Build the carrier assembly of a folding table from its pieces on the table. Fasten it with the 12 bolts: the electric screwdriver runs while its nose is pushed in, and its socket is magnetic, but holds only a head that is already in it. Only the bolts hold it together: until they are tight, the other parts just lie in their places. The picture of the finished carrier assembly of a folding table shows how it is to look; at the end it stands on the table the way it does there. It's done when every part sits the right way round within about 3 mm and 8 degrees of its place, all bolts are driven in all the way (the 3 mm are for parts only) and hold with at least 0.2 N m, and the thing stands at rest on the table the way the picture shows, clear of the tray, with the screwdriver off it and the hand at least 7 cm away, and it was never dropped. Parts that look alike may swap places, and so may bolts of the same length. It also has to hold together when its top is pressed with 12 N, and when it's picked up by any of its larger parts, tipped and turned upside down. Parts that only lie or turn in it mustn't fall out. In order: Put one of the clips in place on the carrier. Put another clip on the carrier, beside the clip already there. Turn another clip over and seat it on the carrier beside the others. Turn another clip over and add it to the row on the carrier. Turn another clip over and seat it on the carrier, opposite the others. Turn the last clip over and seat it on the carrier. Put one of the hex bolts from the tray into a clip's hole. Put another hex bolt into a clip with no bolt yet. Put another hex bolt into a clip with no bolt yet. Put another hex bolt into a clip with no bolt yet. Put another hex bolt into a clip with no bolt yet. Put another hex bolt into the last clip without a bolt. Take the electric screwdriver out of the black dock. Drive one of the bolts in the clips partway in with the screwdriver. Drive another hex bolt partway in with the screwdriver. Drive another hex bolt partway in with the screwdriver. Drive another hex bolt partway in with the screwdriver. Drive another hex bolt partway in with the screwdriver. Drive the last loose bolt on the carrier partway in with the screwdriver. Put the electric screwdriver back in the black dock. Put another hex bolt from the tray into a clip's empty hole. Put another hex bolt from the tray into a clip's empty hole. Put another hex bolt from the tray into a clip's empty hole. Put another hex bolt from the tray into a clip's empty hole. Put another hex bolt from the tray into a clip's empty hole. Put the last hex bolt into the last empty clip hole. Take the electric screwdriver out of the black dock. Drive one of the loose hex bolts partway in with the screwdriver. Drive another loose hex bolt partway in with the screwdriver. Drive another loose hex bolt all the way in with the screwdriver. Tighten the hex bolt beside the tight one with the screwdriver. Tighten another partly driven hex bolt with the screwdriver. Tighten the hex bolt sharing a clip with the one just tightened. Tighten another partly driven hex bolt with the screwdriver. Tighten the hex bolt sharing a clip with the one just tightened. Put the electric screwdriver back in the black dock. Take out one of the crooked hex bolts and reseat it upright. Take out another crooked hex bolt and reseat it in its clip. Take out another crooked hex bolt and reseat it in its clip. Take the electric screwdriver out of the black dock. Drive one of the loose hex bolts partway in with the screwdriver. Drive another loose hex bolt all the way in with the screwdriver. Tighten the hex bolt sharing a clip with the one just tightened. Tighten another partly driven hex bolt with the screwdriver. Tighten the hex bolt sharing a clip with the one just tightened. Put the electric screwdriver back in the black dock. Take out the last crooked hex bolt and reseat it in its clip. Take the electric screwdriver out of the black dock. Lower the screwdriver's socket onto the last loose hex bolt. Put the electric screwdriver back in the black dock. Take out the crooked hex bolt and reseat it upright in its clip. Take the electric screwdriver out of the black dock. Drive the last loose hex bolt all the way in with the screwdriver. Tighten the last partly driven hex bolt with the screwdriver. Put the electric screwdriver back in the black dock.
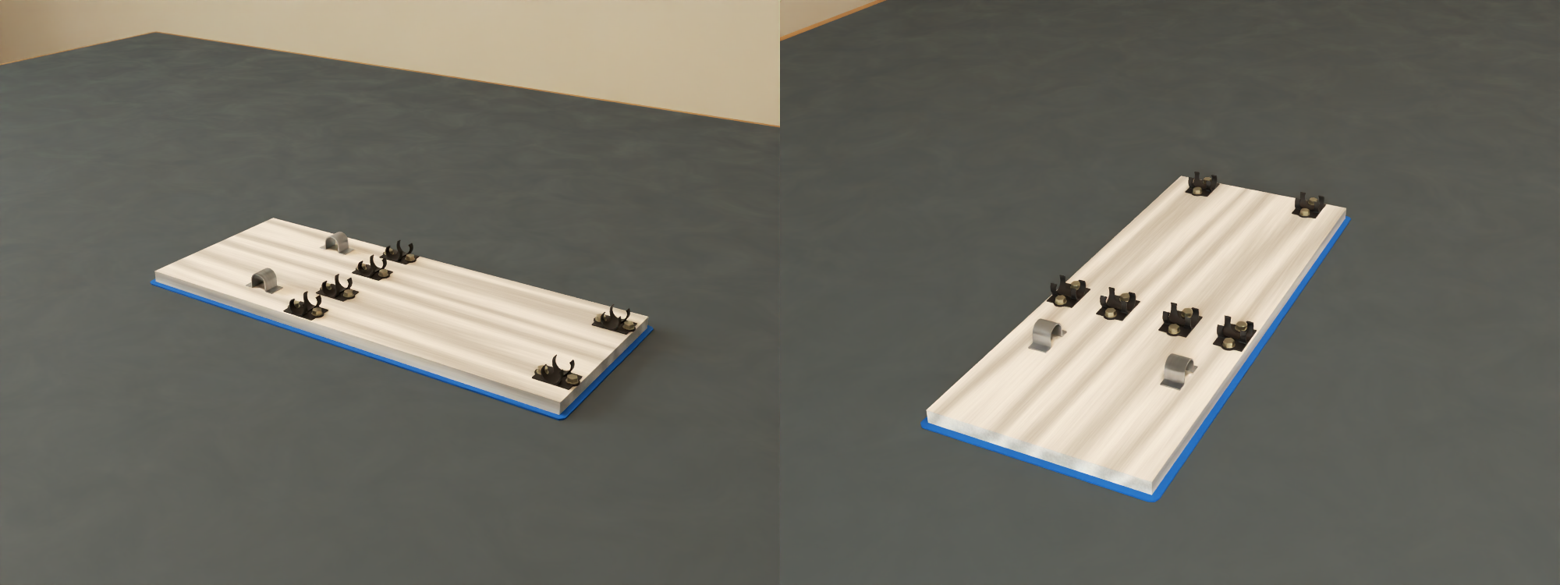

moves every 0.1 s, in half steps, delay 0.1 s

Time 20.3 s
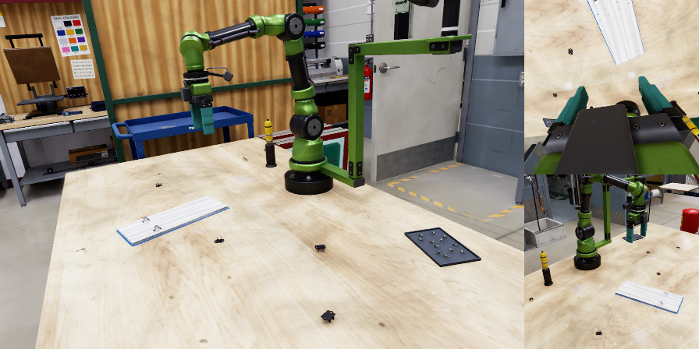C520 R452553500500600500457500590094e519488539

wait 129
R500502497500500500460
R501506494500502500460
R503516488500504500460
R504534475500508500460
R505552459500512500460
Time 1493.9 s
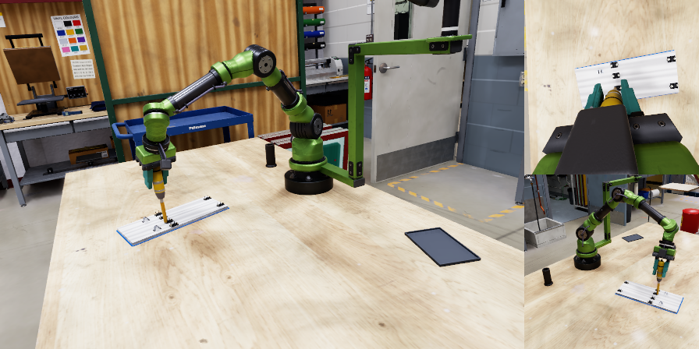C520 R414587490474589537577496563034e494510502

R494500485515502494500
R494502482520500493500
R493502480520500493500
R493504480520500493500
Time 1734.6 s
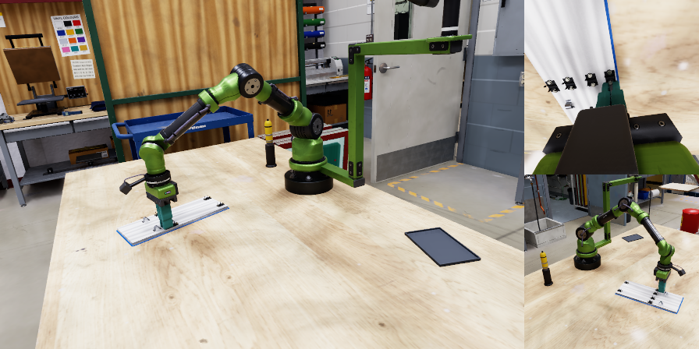C520 R420616479500600500564500423006e485521498

R500494500
R500494500502500496500
R500494500502500496500
R500496500502500496500
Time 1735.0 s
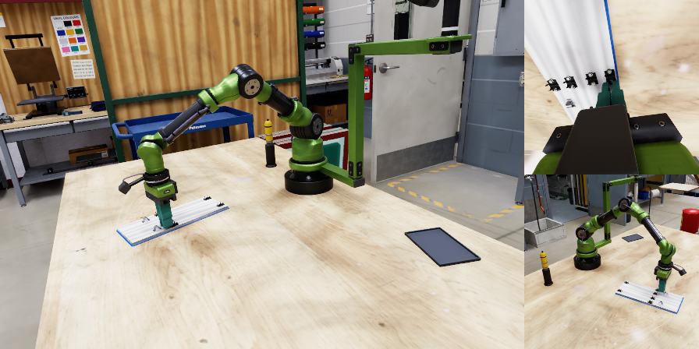C520 R420615479502600502564500423006e485522498

R500494500
R500496500502500499500
hold
hold
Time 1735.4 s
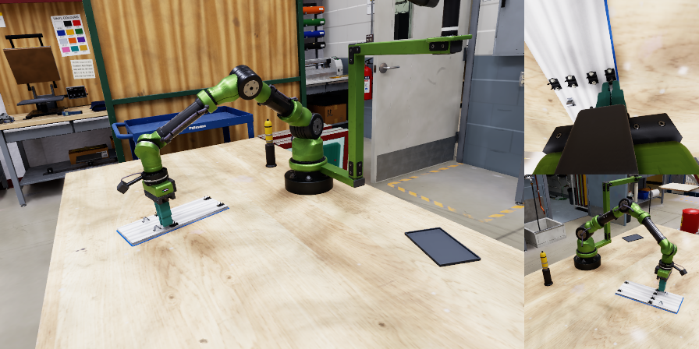C520 R420614479504600504564500423006e485522498

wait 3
R500498500
Re506508488
hold
hold
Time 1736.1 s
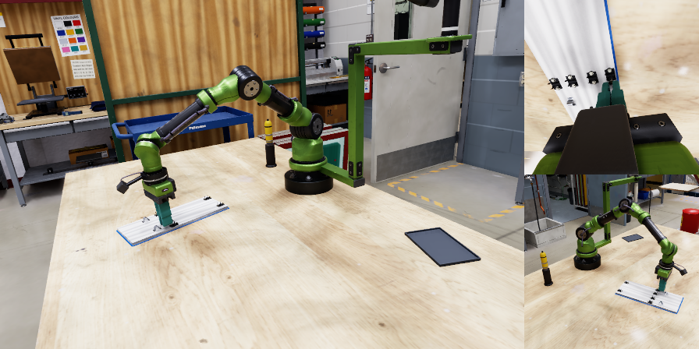C520 R420614479504600504564500423006e486523496

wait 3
R500498500
R502496499
R505492494
R511490485498500501500
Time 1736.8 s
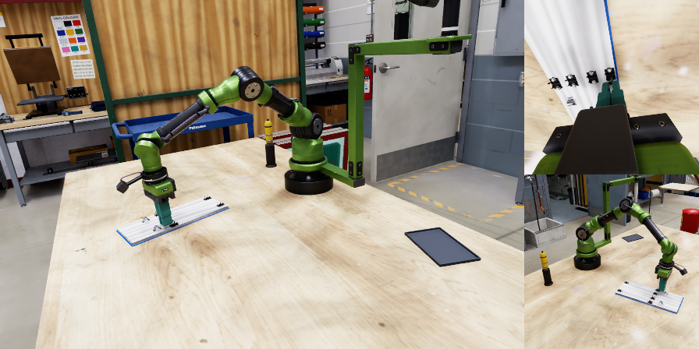C520 R420613479504600504564500423006e486522496

R522490472496500505500
R529492464495502506500
R523494471
R514494482497500502500
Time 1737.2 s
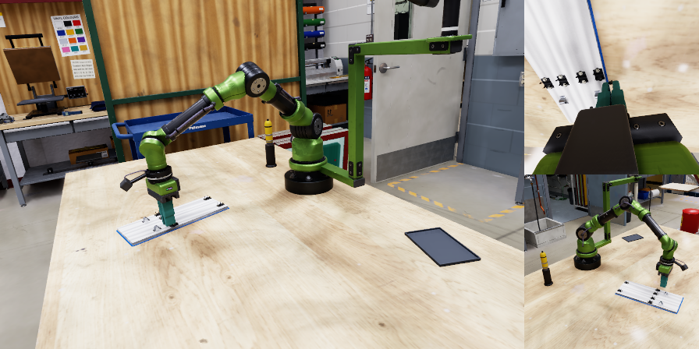C520 R425611473501600501564500423006e491519494

hold
hold
hold
hold
hold
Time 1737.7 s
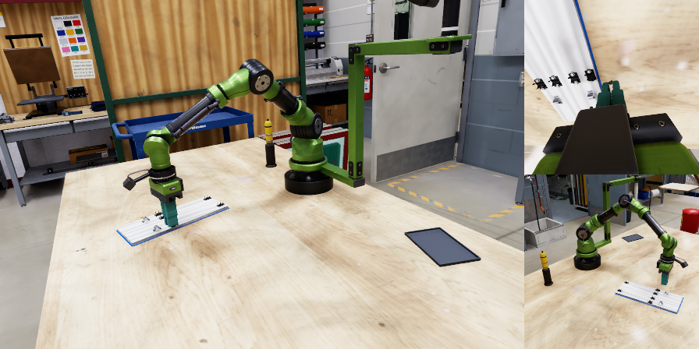C520 R426611471500600500564500423006e492518494

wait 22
R500494500
R500484500
R500472500
R500466500
R500472500
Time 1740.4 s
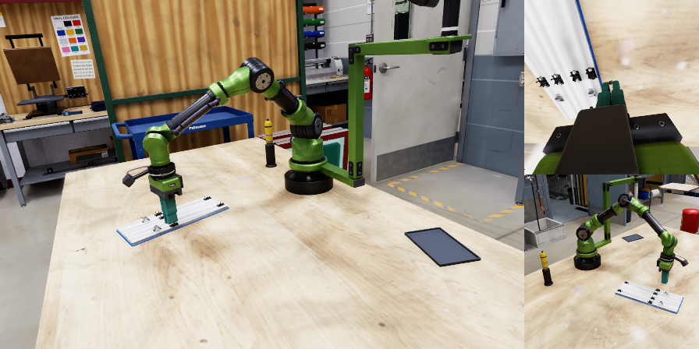C520 R426606471500600500564500423006e493516496

R502482499
hold
R500498500
hold
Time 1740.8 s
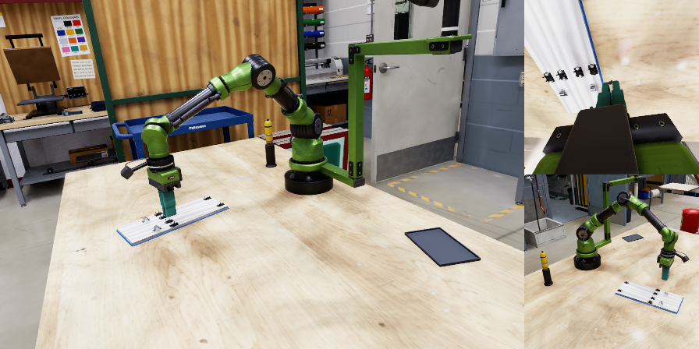C520 R426603471500600500564500423006e494515496

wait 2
R503502498
R509504489498494501500
R521506475497488502500
R532510462495480506500
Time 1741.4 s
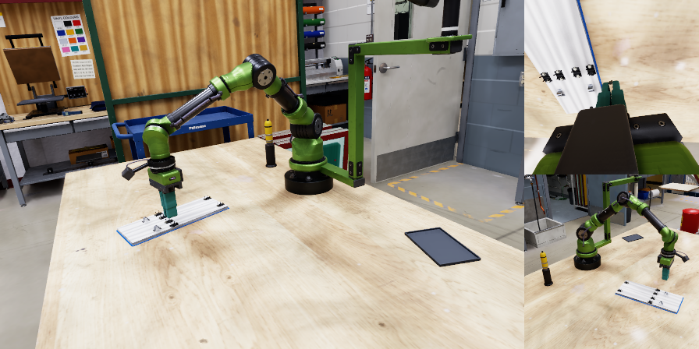C520 R428604469499600499567500426006e495515496

R545512450493474507500
R561514438490466510500e546484489
R578514427485458511500
R597514415481448511500e556476499
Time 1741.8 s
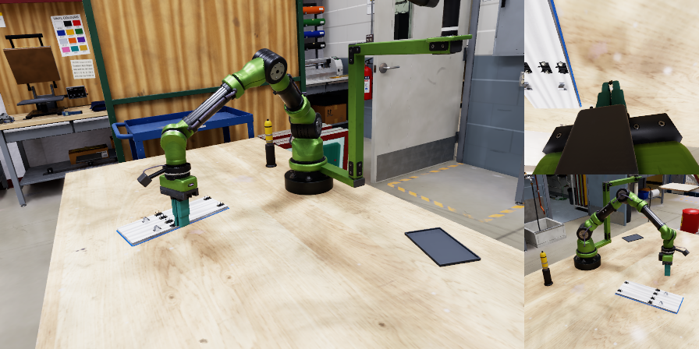C520 R441607456493599490583500445006e504511494

R618512404475440510500
R635508403473434510500e549472514
R637502413470434507500e536474519
R630498428471438501500
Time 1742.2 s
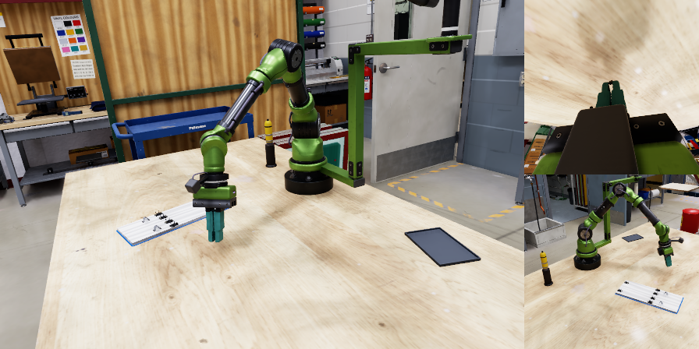C520 R468609436496595468599500488006e514505496

R623494441472444498500e505484521
R617490450475446496500
R617488457476448495500e498492511
R616484463474450492500
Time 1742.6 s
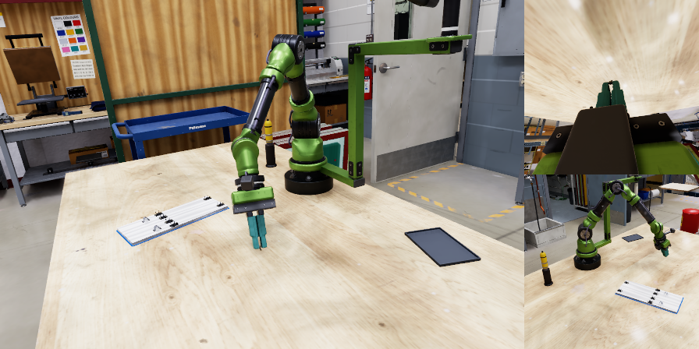C520 R494607425514587453596500528006e515503500

R623480468475448489500e495498504
R632478474475446486500
R648472479474440482500e502508489
R667464488472436476500
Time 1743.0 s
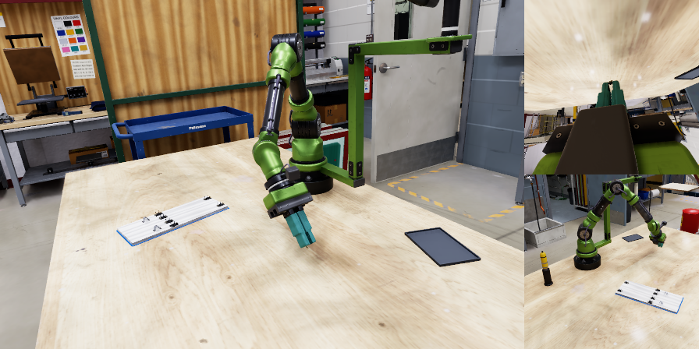C520 R523602419542575449577500564006e514503500

R688454497473432470500e509514479
R693448514475434466500
R690446531481438464500e520516473
R679442543487444465500
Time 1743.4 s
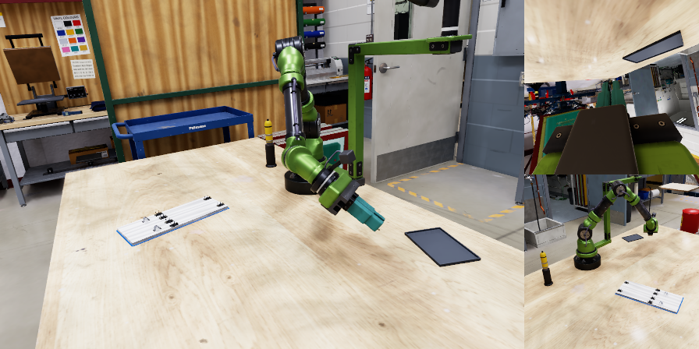C520 R563592421578552467539500592006e517506495

R664442552491452470500
R632450553494464475500e529506489
R592464542497476482500
R550480525500486490500
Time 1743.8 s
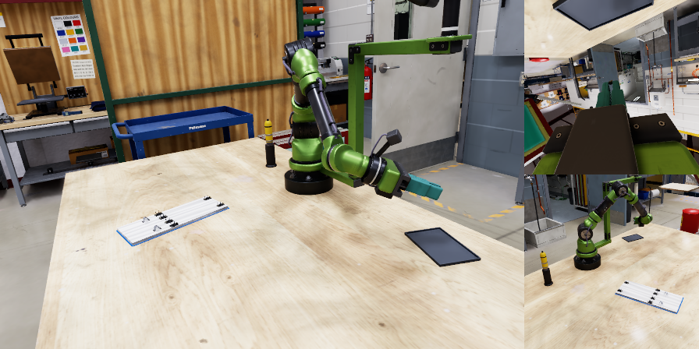C520 R592581432593535489512500599006e523507492

R519492509
hold
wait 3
R500502500
R500506500
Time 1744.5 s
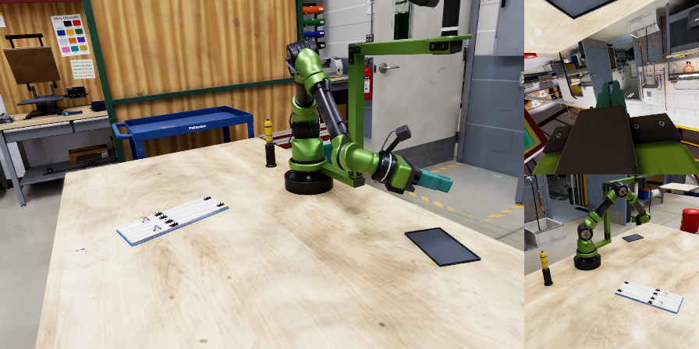C520 R594580433594534491510499600006e523507492

R500520500e483514487
R498536501
R498552501
R501566502
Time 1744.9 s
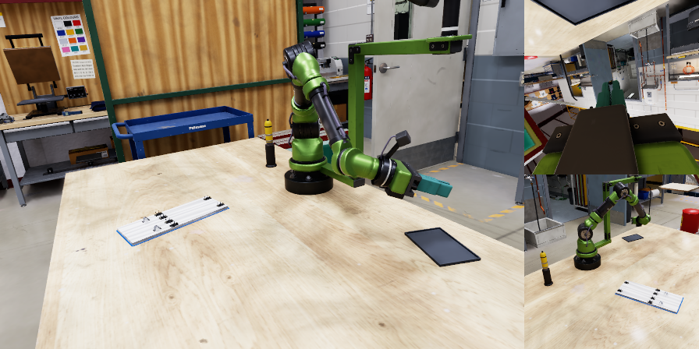C520 R594586433594534491510500600006e521512488

R500574500
R499578498
R499574498
R498566501
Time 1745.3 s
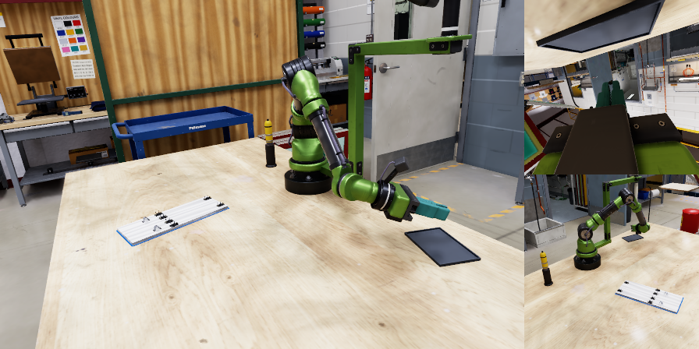C520 R594602433594533491510499600006e519522480

R498550501
R500536500
R500524500
R500516500
